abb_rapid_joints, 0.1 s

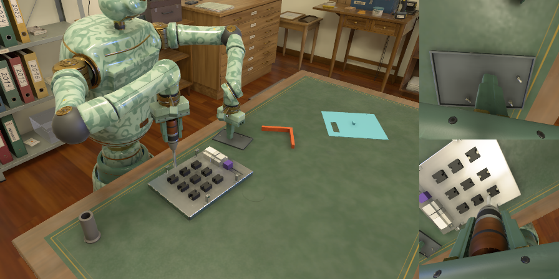R joints 102 49 -78 122 -128 124 65, 433 -195 202, 1 0 -100, -57 -82 0, 38. L joints 106 29 -118 100 -112 75 -55, 493 135 22, -1 -1 -100, -97 26 0, 0. Torso joints 237. Base. Camera 930 -903 775, -38 73 -57, 89 45 -1
T_ROB_R: MoveAbsJ [101.8,48.9,-78.1,122.2,-128.1,124.3,65.2], vmax, fine, tool0;
T_ROB_R: g_MoveTo 37.7;
T_ROB_L: MoveAbsJ [105.8,29.3,-117.8,100.4,-112.2,74.5,-55.4], vmax, fine, tool0;
T_ROB_L: g_MoveTo 0.0;
Set_torso [237.3];
Set_base [0.0,0.0,0.0];

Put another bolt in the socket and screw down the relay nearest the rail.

T_ROB_R: MoveAbsJ [101.9,48.9,-78.1,122.1,-128.0,124.5,65.1], vmax, fine, tool0;
T_ROB_R: g_MoveTo 27.7;
T_ROB_L: MoveAbsJ [105.7,29.7,-118.0,100.2,-112.1,74.4,-56.1], vmax, fine, tool0;
